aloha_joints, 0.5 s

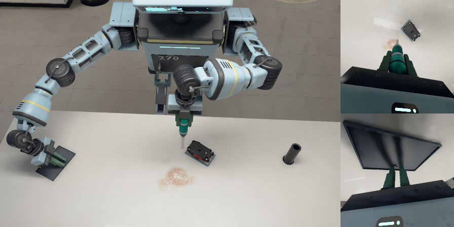R joints 105 50 -98 36 -51 84 65, 564 -489 19, -3 51 -86, -100 -6 0, 13. L joints 130 13 -80 81 98 -103 70, 525 28 285, 1 0 -100, 0 100 0, 32. Torso joints 380. Base. Camera 1127 16 1073, -63 -4 -78, -6 100 0
[2.265, 0.227, -1.403, 1.417, 1.713, -1.797, 1.220, 0.29, 1.830, 0.879, -1.705, 0.631, -0.890, 1.460, 1.131, 0.12, 0.380, 0.000, 0.000, 0.000]

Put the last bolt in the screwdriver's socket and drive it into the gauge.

[2.266, 0.227, -1.402, 1.416, 1.714, -1.798, 1.220, 0.00, 1.827, 0.881, -1.705, 0.639, -0.890, 1.452, 1.135, 0.04, 0.380, 0.000, 0.000, 0.000]
